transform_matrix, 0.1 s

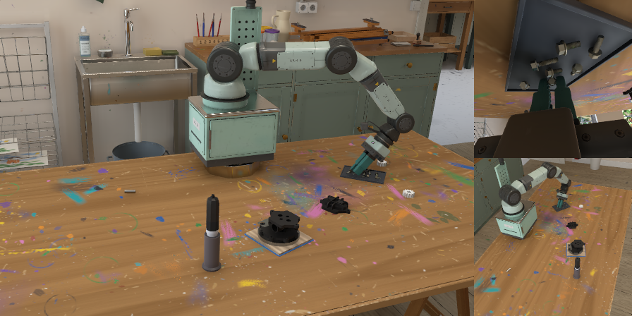R 187 398 21, -9 -61 -79, 99 -15 0, 11. Camera 1626 -619 775, -86 34 -39, 35 94 4
matrix: 0.118 0.989 -0.092 0.187 0.777 -0.150 -0.612 0.398 -0.619 0.000 -0.786 0.021; gripper: 0.011

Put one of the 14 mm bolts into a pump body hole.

matrix: 0.119 0.989 -0.092 0.188 0.778 -0.150 -0.610 0.398 -0.617 0.001 -0.787 0.022; gripper: 0.000
